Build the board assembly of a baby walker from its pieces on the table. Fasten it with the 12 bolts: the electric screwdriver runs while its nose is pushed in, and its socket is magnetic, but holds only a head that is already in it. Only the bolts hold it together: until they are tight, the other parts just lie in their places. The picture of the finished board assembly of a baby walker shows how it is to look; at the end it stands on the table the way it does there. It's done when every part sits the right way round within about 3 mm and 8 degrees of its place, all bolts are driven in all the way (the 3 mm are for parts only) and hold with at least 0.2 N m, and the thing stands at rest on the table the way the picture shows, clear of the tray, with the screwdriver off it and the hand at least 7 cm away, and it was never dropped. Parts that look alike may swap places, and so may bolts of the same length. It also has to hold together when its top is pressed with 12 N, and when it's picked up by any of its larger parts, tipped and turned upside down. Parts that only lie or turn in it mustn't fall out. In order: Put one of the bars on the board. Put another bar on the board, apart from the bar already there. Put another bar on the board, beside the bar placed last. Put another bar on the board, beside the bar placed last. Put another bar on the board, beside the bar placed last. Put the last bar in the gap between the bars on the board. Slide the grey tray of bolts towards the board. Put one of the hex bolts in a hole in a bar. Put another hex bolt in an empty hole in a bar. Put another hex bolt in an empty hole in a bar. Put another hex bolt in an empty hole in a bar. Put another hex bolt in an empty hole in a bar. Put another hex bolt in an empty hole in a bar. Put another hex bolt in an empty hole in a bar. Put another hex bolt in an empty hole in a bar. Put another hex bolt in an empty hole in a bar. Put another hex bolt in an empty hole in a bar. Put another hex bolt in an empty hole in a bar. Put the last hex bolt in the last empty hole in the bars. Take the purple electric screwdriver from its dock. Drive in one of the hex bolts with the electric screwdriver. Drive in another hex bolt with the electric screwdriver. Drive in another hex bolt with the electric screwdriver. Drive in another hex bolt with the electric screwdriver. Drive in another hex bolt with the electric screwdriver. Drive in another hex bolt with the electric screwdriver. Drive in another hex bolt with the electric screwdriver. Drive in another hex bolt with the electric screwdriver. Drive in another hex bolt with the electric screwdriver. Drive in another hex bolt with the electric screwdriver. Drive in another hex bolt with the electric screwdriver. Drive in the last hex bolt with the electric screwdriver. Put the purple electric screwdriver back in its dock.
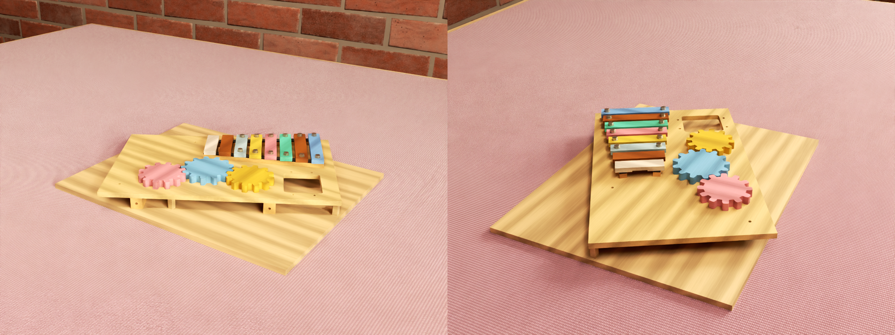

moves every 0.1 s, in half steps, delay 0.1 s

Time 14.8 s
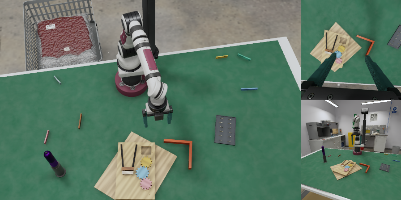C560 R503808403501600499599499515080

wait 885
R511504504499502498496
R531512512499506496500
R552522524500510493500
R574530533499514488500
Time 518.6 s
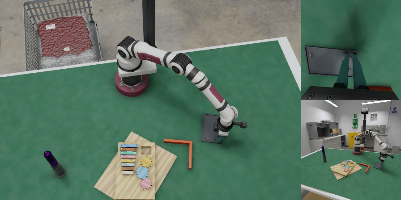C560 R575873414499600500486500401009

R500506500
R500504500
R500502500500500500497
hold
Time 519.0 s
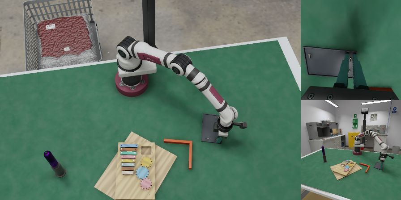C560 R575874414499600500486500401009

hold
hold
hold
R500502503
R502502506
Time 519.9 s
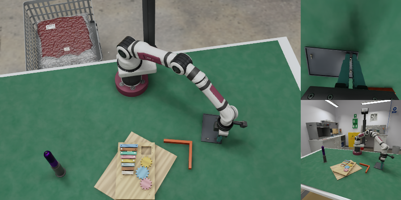C560 R576874416499600500486499401006

hold
R500502500
R500502500503502510500
R500500497504502522500
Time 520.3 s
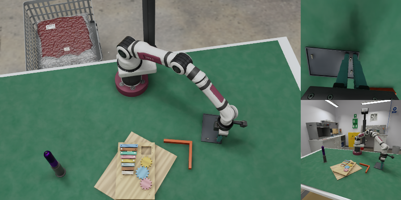C560 R576874416499600500486499401010

R500502497503502520500
R500502500
hold
hold
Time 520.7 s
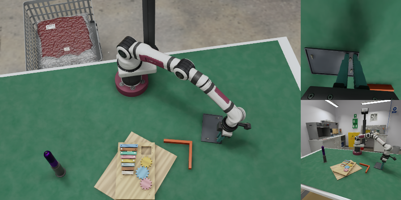C560 R576875416487599502485500401010

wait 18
R500502500
R500504500
hold
hold
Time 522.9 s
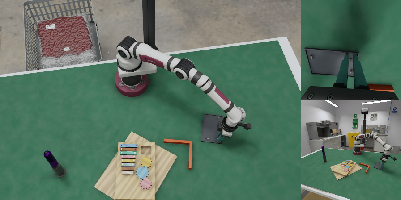C560 R576875416487599502485500401010

hold
hold
hold
R500502500500500500490
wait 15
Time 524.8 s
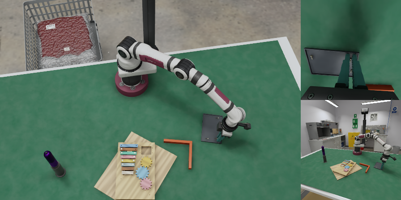C560 R576875416488599502485500401006

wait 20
R498494501
R497480500501498502500
R486472498502488509500
R466474495503470518500
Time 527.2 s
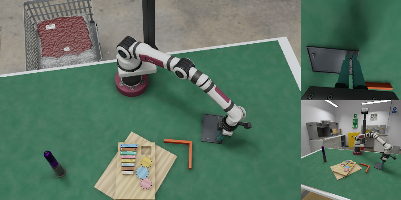C560 R575872416487599502487500401006

R452480493505458524500
R447488492507454527500
R447492492510452527500
R447492492513452528500
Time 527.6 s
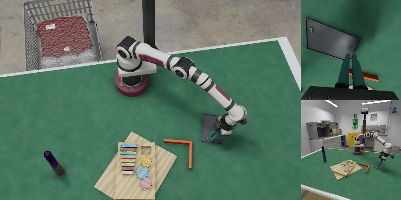C560 R565869414470596499517505402006

R447492492515452527500
R447492489515452527500
R448492491515452527500
R448492491517454527500
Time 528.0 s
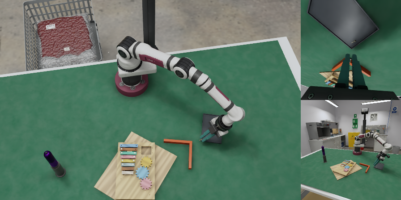C560 R554867412454589495549520415006

R450492492519454526500
R448494494522454526500
R448492491522456526500
R448492491523456528500
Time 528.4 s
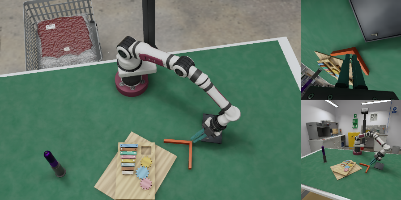C560 R543866411442580489569542440006

R450492492525456527500
R450492492526458525500
R450492492527460527500
R451492491527460527500
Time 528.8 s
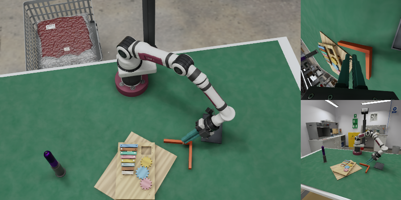C560 R532864409432571483573563473006

R452492493529460529500
R452492493530460527500
R454492492530462527500
R454492492531464529500
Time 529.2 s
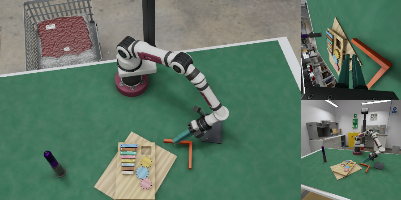C560 R522862407426562475562578509006

R452492493531464529500
R454492492531464529500
R455492493531466529500
R457492492533468528500
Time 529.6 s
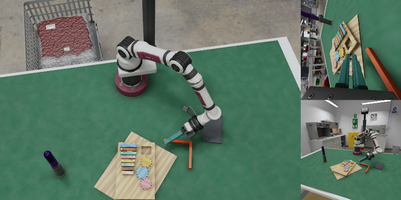C560 R511861405421552468537582543006

R457492492534468529500
R456492495534468529500
R458492494534468529500
R457492492534470532500
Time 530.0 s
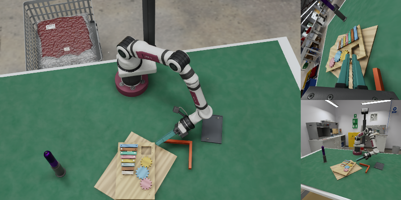C560 R502859404420545460507573568006

R458494494534472532500
R458494494534472529500
R458494494534472529500
R459494495535472531500
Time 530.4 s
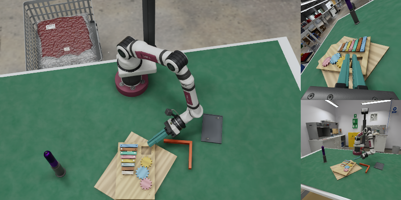C560 R492858402420538453475550583006

R461494494537474533500
R460494492537474533500
R461500494534474532500
R460508497533476531500
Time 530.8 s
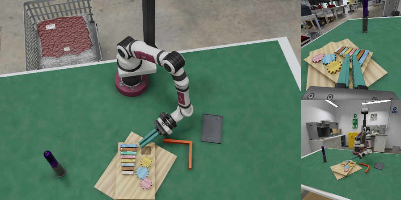C560 R483856401422532446449517584006

R470516497525482524500
R484522499514490512500
R496520501
R500512500
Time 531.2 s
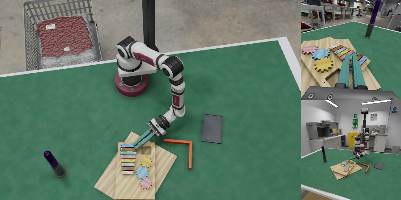C560 R478860400424530442439496579006

hold
hold
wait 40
R500502500
R502506499503498500500
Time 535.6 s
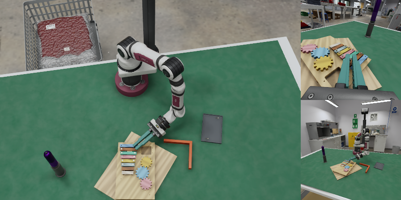C560 R478861400424530442439497579006

R502506499506496501500
hold
hold
hold
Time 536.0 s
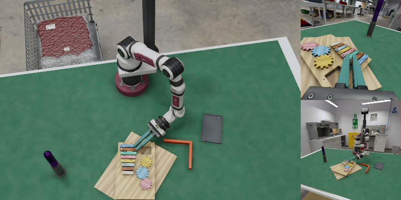C560 R478862400425531442437495578006

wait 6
R500500503497502500500
hold
R500500500497502500500
R500500500497502500500
R500500500497502500500
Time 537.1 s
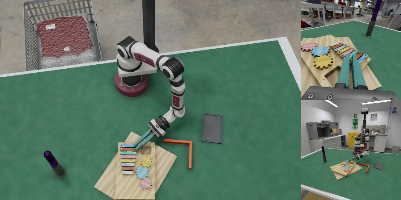C560 R478862400424530442438496579006

R500502500497502500500
R500506500
R500508500
R500508500
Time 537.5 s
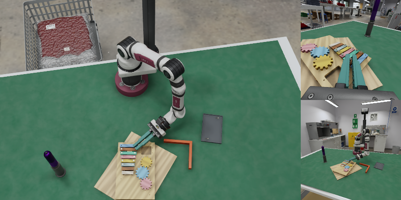C560 R478862400423529443440498580006

R500508500
R500508500
hold
hold
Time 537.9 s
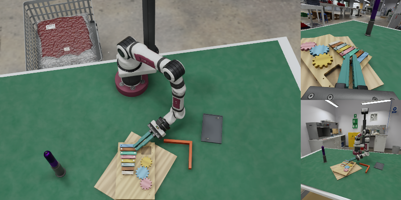C560 R478864400423529443440498580006

hold
hold
hold
hold
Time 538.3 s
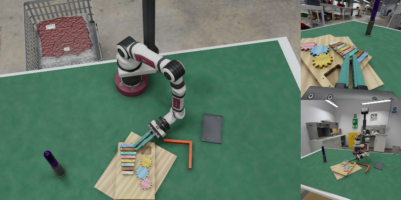C560 R478864400423529443440498580006

R502504499502500499515
R502504499502500499507
hold
R500502500
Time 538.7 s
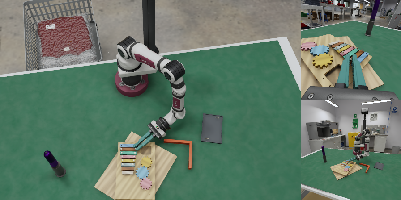C560 R478864400423529443440497580013

hold
hold
hold
hold
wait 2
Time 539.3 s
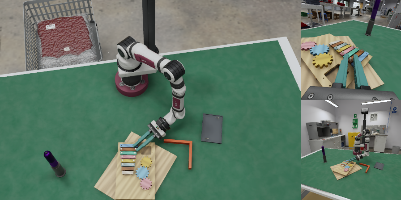C560 R478864400424530443440498580013

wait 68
R501494502499500498500
R504482502496502498500
R511474504491506492497
R526478508479516478506
R539490513469524468500
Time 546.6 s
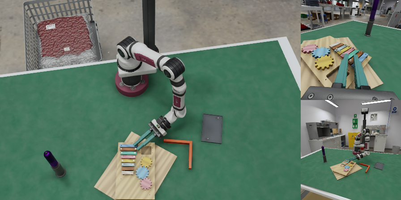C560 R479861401424530443441502581013

R545498517467526465500
R545502517466526463500
R545504517466528463500
R545506517467530465500
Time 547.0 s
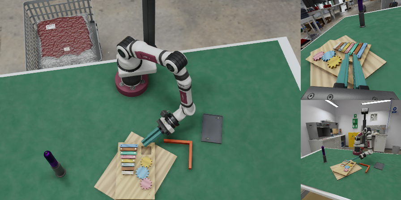C560 R489860404422537449461536585009

R546506516467530465500
R546506516467530465500
R545506517467532465500
R546506518469532465500
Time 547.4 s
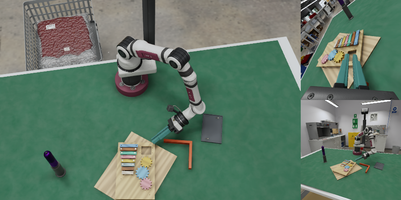C560 R499861408422545456493563577009

R547506517469532465500
R547506517468534467500
R546506518469534468500
R546506518471534467500
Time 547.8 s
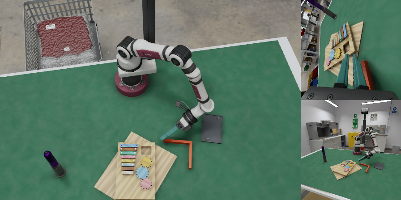C560 R510862412425555463528577557009

R546506518471536467500
R546508518472538469500
R546508518473538467500
R546506518475538469500
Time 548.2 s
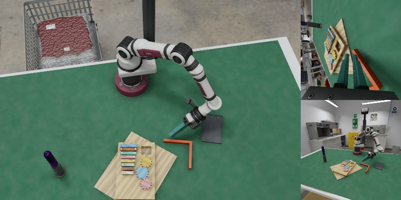C560 R520864416430564469559576527009

R547504520475540469500
R547506520475542469500
R547506520476542471500
R547506520479542471500
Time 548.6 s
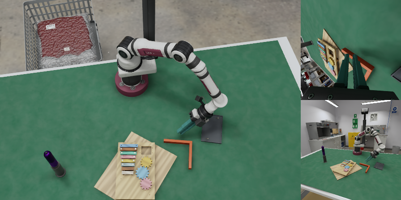C560 R531865421438574476578563492009

R548506522480544470500
R548504522480546470500
R548504522481546471500
R548506522481546471500
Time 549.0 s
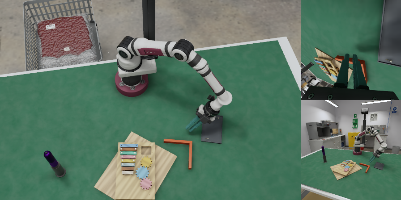C560 R541866425447583482580541456009

R547506520484546472500
R548504522487548472500
R549504523487548472500
R549506523488548474500
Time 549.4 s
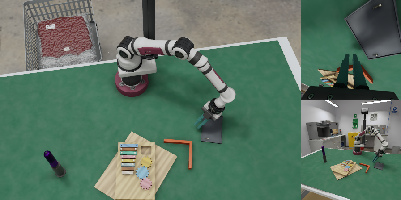C560 R552867430460591488565519426009

R548506522491550474500
R548504522493550473500
R549504523494550475500
R549504523495550474500
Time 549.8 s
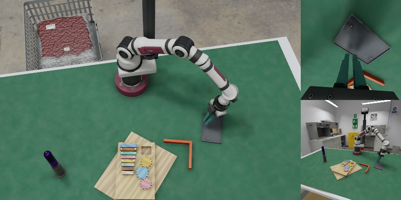C560 R563868435474596493535503406009

R547504523497550475500
R548506524499552476500
R548510524502552476500
R540516520502544479500
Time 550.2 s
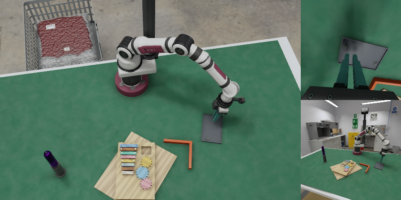C560 R573869440490599498496497400009

R524522512501524487500
R508522504501508494500
R501514502
R500504500
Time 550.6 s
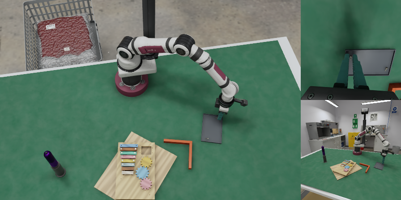C560 R579872443499600500475500403009

hold
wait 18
R499500498
R499502498
R500506500
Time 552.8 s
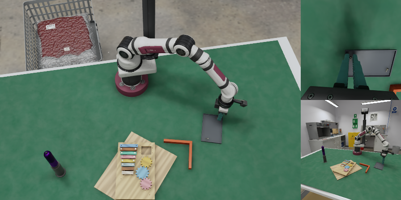C560 R579873443500600500475500403009

R500508500
R500506500
hold
R500502500500500500497
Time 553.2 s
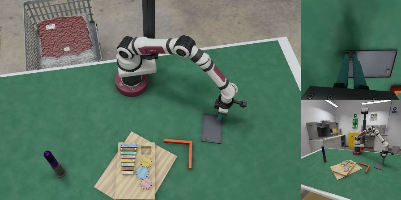C560 R579874443500600500475500403009

hold
hold
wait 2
R498502497
R497502492
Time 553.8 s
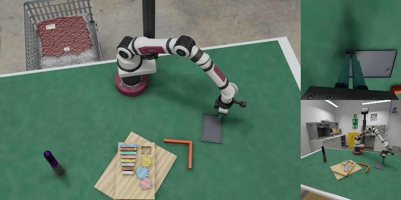C560 R579874443500600500475500403006

R496502491
R495502494
R496500495
R499500498500500500503
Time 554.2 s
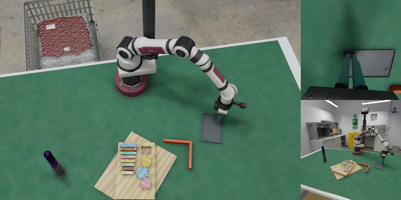C560 R578874441500600500475500403006

hold
R500502500500500503500
R500502500502502513500
R502500499507502522500
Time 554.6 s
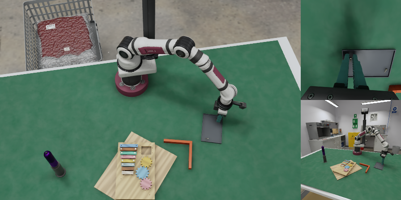C560 R578874441499600500475500403009

R502500499505502516500
hold
hold
hold
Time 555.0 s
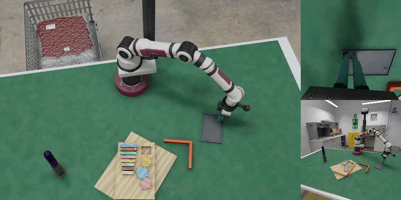C560 R578875441488599503474500404009

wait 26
R500504500
hold
R500502500
hold
hold
hold
R500502500500500500491
hold
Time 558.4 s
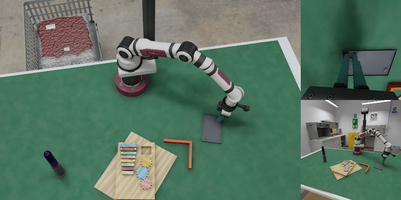C560 R578875441488599503474500404009

hold
hold
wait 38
R497494500
R496480498500498503500
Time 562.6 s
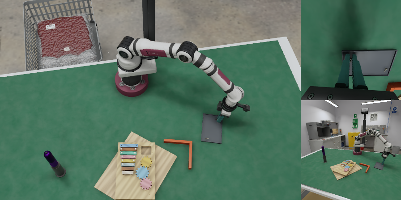C560 R578875441488599503474500404006

R485472493500488507500
R464474484502470516500
R447480475502456523500
R441486474503450528500
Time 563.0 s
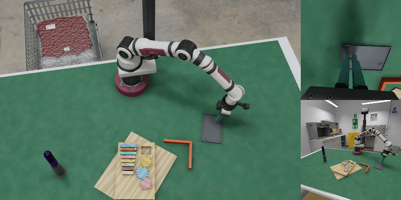C560 R574870439483598502484499401006

R439490475504450529500
R439494475507450530500
R440494472509450528500
R439492475511450529500
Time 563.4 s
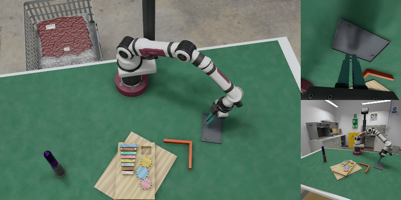C560 R562868434465593495522503402006

R441492477514452529500
R441492477514454529500
R441494477517454530500
R442494478519454529500
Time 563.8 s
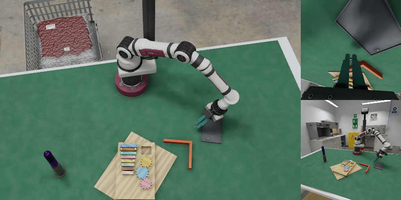C560 R549866428450586488553519417006

R441492477520454530500
R441492477521456532500
R442492478523456531500
R441492481525458531500
